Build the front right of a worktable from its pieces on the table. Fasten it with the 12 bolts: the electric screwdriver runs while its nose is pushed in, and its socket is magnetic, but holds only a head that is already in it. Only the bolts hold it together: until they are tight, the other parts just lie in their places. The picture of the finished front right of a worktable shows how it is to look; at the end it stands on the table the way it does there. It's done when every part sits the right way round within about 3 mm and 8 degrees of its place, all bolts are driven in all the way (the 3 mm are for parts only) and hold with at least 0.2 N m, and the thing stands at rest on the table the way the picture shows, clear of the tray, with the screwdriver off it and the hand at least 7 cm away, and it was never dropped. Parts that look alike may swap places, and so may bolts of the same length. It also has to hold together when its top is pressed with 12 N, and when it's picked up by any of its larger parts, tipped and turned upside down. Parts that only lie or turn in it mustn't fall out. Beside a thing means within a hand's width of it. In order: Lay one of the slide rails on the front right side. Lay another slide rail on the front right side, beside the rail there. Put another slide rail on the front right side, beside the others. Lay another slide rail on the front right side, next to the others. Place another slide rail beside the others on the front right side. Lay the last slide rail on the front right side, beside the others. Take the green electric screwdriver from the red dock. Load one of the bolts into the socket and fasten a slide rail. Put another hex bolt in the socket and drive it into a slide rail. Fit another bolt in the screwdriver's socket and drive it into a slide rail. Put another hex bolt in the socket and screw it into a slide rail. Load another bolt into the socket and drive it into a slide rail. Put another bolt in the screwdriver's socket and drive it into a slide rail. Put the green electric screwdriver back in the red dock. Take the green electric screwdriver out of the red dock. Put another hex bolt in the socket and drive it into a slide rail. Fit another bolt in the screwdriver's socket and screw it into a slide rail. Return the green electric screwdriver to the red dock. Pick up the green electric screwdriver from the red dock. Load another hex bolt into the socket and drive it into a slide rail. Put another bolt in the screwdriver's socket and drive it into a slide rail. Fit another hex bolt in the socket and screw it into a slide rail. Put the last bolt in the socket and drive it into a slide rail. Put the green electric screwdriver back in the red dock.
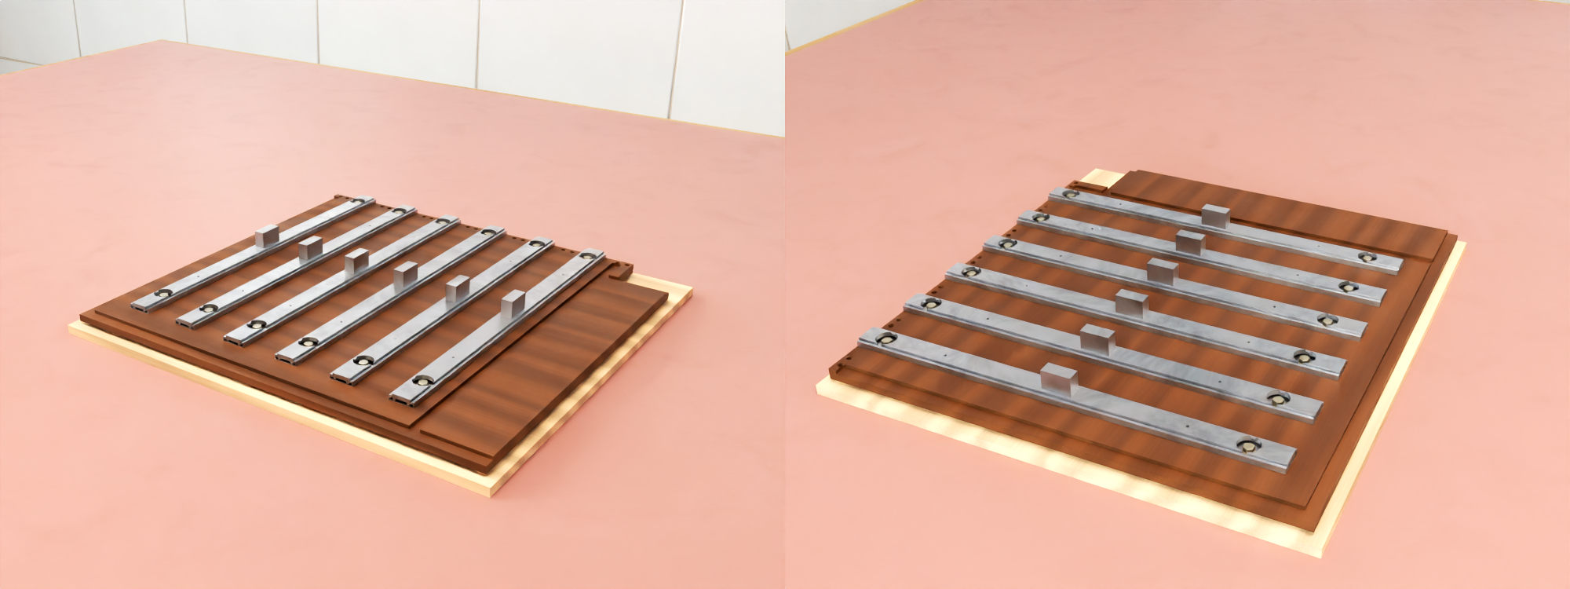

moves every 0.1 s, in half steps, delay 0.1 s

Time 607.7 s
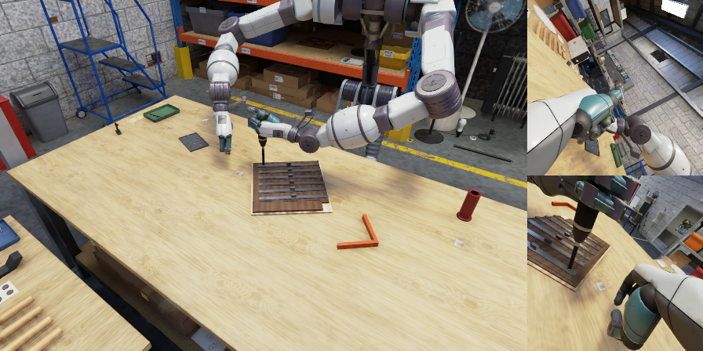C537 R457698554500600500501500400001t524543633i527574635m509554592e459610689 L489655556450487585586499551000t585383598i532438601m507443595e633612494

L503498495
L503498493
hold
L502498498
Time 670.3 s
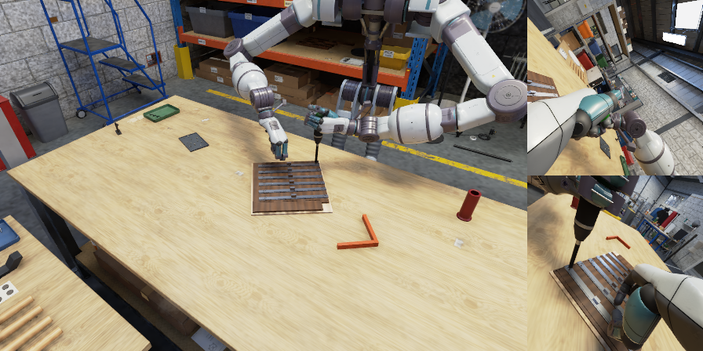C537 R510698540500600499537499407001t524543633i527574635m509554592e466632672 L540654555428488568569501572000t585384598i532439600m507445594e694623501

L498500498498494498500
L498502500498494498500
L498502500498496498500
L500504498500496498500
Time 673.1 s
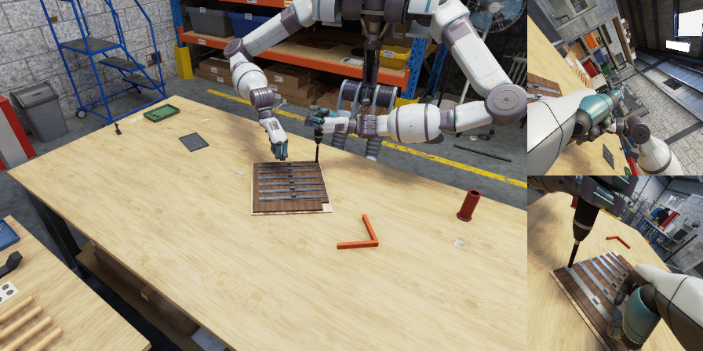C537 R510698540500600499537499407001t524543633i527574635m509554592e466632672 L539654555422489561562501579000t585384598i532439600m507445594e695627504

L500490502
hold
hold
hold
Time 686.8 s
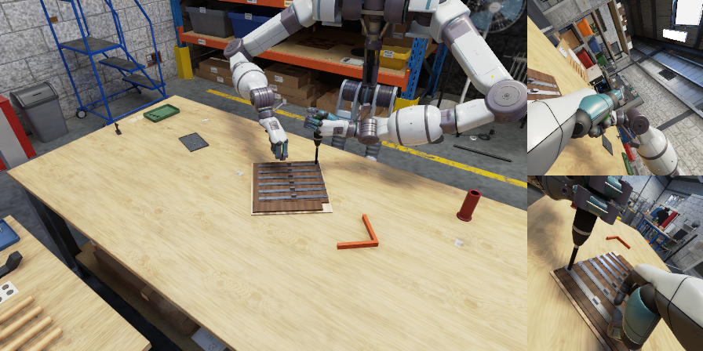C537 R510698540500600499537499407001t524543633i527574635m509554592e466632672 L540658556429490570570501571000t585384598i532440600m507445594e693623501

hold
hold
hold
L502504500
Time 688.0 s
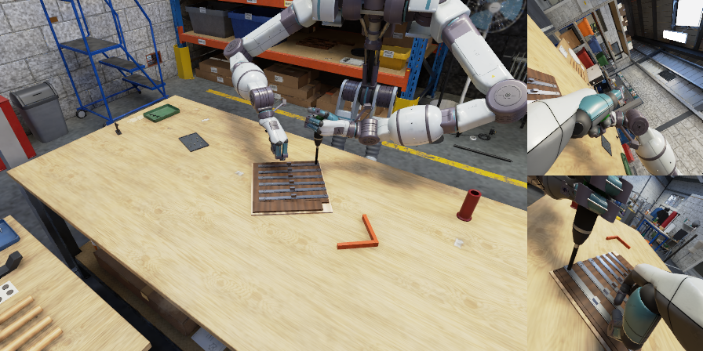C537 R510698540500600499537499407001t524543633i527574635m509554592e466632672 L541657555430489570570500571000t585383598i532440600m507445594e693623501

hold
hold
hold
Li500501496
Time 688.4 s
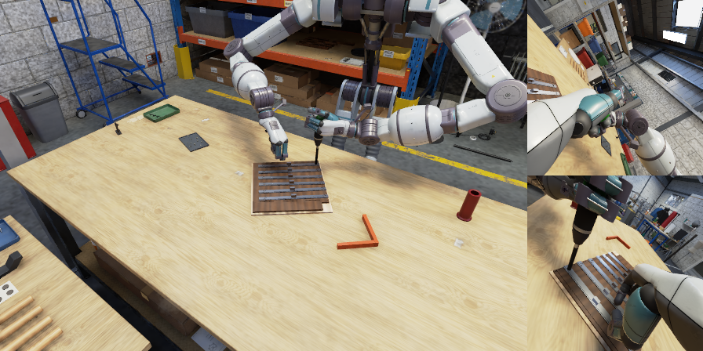C537 R510698540500600499537499407001t524543633i527574635m509554592e466632672 L541657555430488570571500571000t585383598i532440600m507445594e693623501

hold
hold
hold
hold
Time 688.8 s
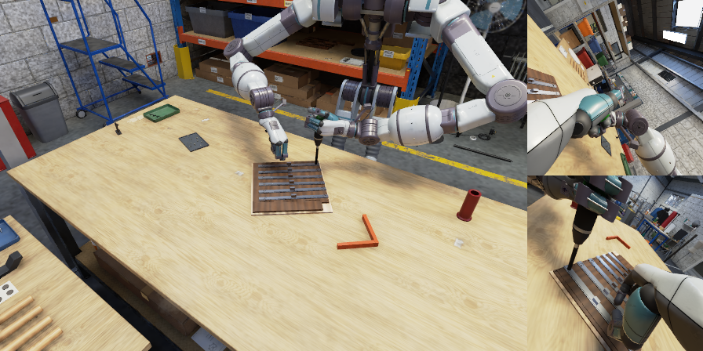C537 R510698540500600499537499407001t524543633i527574635m509554592e466632672 L541657555430488570570500571000t585383598i531440600m507445594e693623501

hold
hold
hold
L500500500
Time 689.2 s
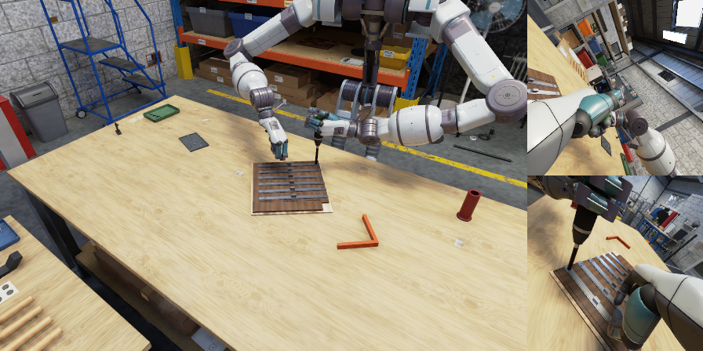C537 R510698540500600499537499407001t524543633i527574635m509554592e466632672 L541657555430488570570500571000t585383598i531440600m507445594e693623501

L500504502
L498508502
L498512502e489500498
L498512502
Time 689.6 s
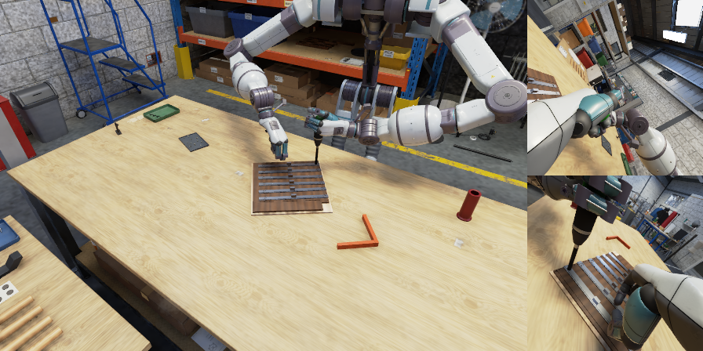C537 R510698540499600499537499407001t524543633i527574635m509554592e466632672 L540657556430489570570501571000t585384598i531440600m507445594e693623501

hold
hold
hold
L500506500
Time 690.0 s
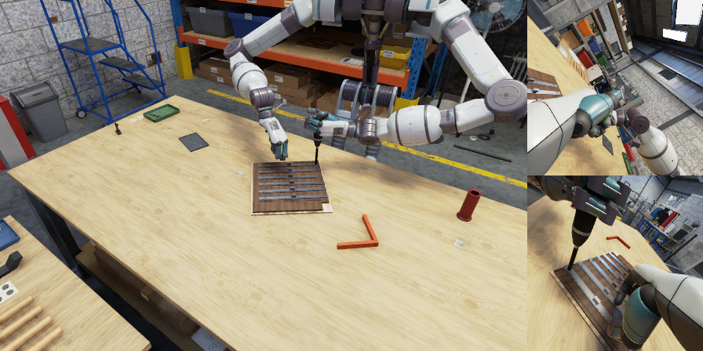C537 R510698540500600499537499407001t524543633i527574635m509554592e466632672 L540658556429490570570501571000t585384598i531440600m507445594e692622501

hold
Lm500500496
hold
hold
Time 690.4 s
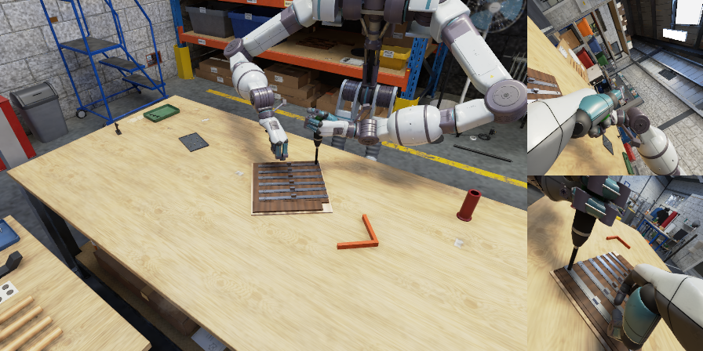C537 R510698540500600499537499407001t524543633i527574635m509554592e466632672 L540658556429490570570501571000t585384598i531440600m507446594e692623501

hold
hold
hold
hold
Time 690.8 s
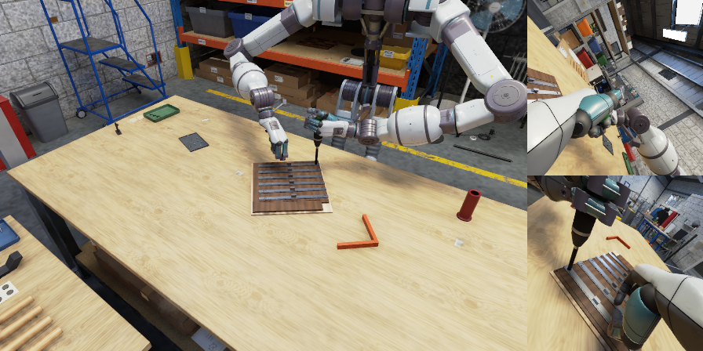C537 R510698540500600499537499407001t524543633i527574635m509554592e466632672 L540658556429490570570501571000t585384598i531440600m507446593e692623501

L502500498
L503496497
L503494497
L502496498
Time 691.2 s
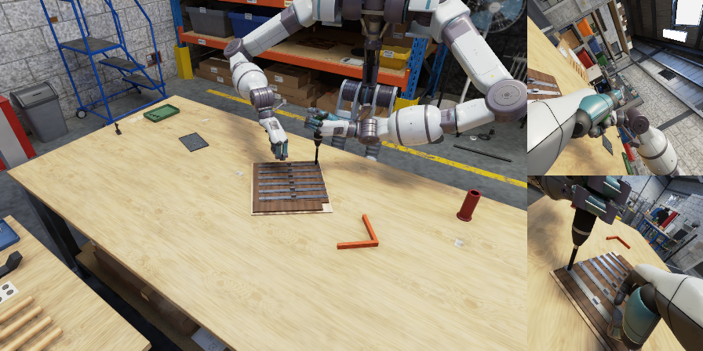C537 R510698540500600499537499407001t524543633i527574635m509554592e466632672 L540658556429490570570501571000t585384598i531440600m507446593e693622501

R500500500
hold
hold
hold
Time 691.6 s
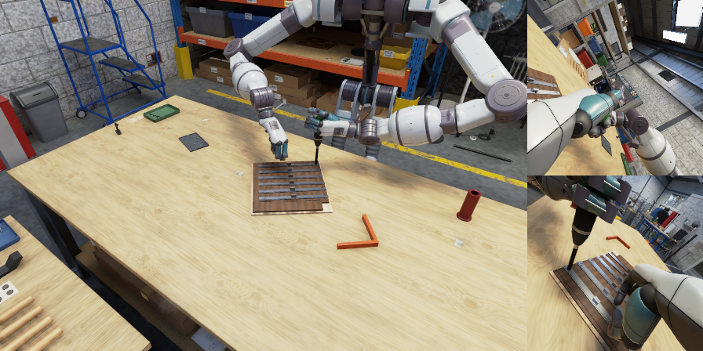C537 R510698540500600499537499407001t524543633i527574635m509554592e466631672 L540657556430488570571501571000t585384598i531440600m507446593e693622501

hold
hold
hold
hold
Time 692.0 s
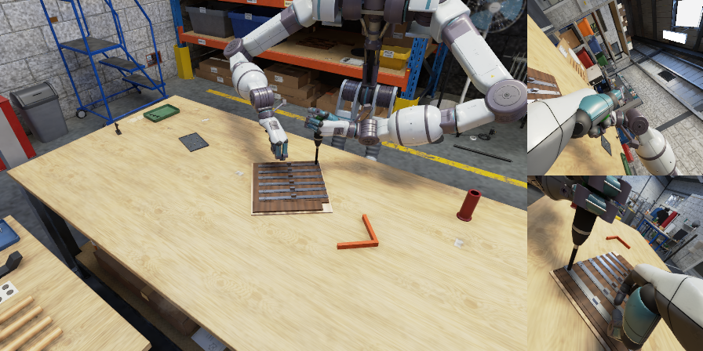C537 R510698540500600499537499407001t524543633i527574635m509554592e466631672 L540657556430488570571501571000t585384598i531440600m507446593e693622501

hold
hold
hold
hold
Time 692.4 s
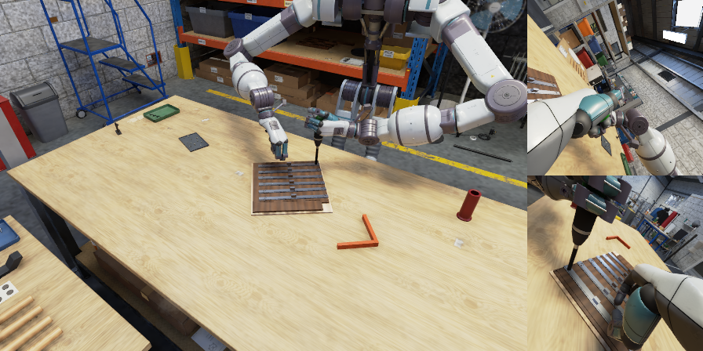C537 R510698540500600499537499407001t524543633i527574635m509554592e466631672 L540657556430488570571501571000t585384598i531440600m507446593e693622501

hold
Lm500500496
hold
hold
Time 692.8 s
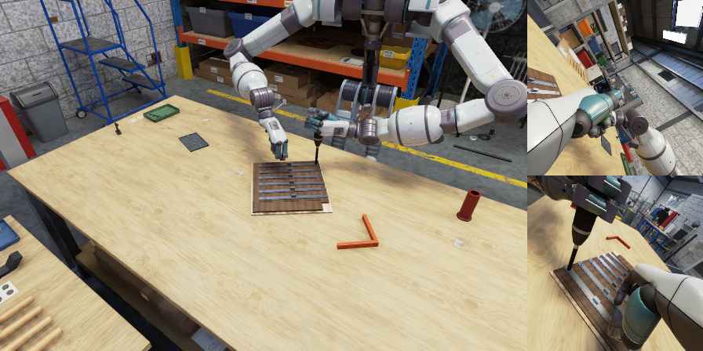C537 R510698540500600499537499407001t524543633i527574635m509554592e466631672 L540657556430488570571501571000t585384598i531440600m507446593e693622501

L500502500
L498506502
L498508502
L498508502
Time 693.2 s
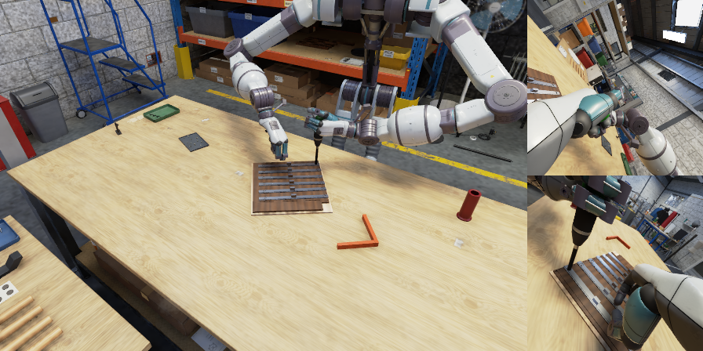C537 R510698540499600499537499407001t524543633i527574635m509554592e466631672 L540658556430489570571501571000t585384598i531440599m507446593e692622501

L500506500
hold
hold
hold
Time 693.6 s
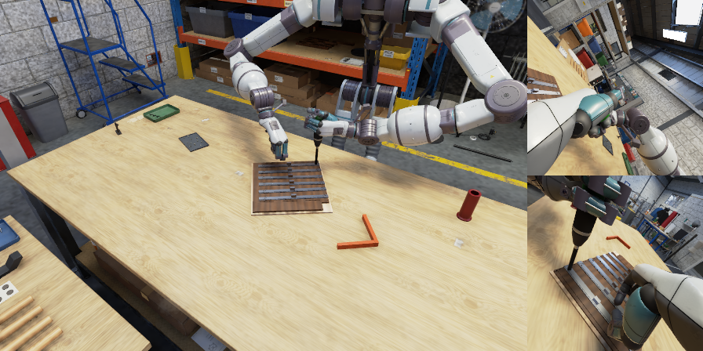C537 R510698540500600499537499407001t524543633i527574635m509554592e466632672 L540658556429490570570501571000t585384598i531440600m507446593e692623501

hold
hold
L502502498
L502498498
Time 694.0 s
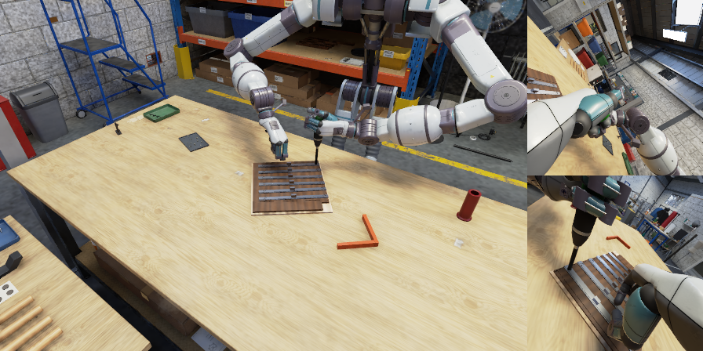C537 R510698540500600499537499407001t524543633i527574635m509554592e466632672 L540658556429490570570501571000t585384598i531440599m507446593e693623501

L503496497
L503498497
hold
hold
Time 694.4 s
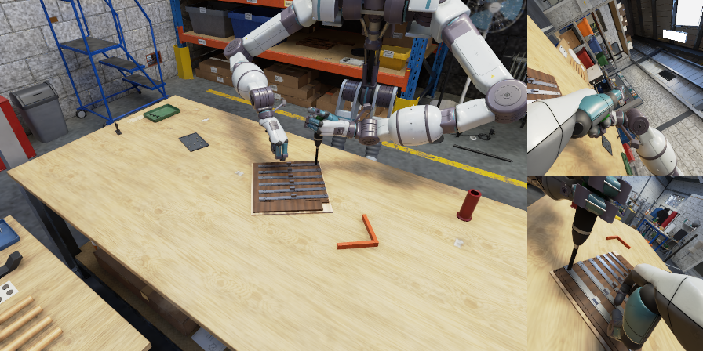C537 R510698540500600499537499407001t524543633i527574635m509554592e466632672 L540657556430489570571501571000t585384598i531440599m507446593e693622501

hold
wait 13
L500504500
L500506500
L500510502
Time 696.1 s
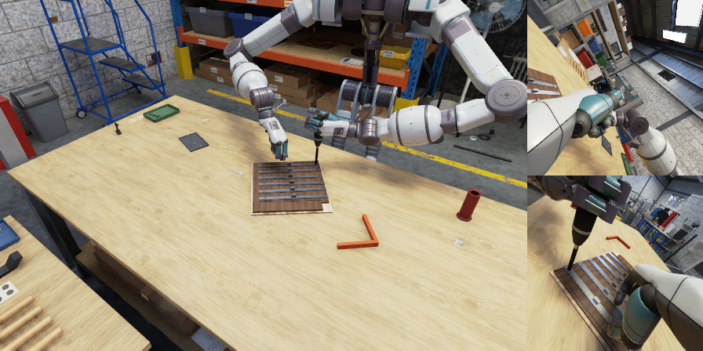C537 R510698540499600499537499407001t524543633i527574635m509554592e466631672 L540658556430489570571501571000t585384598i531440599m507446593e693622501

L498512502
hold
hold
L500504500502502502500
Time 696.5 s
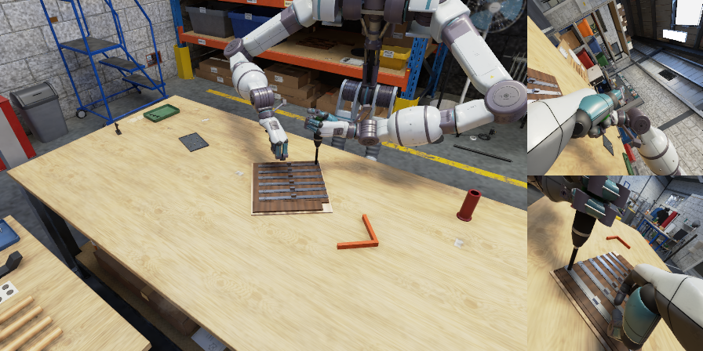C537 R510698540500600499537499407001t524543633i527574635m509554592e466632672 L540659556429490570570501571000t585384598i531440599m507446593e693623501

hold
L502500498
L503496497
L503494497
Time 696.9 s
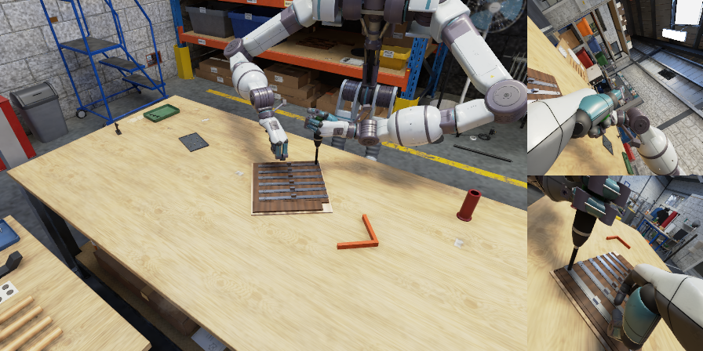C537 R510698540500600499537499407001t524543633i527574635m509554592e466632672 L540658556430490570571501571000t585384598i531440599m507446593e693623501

L502496498
L502496498
L502494498
L500492498
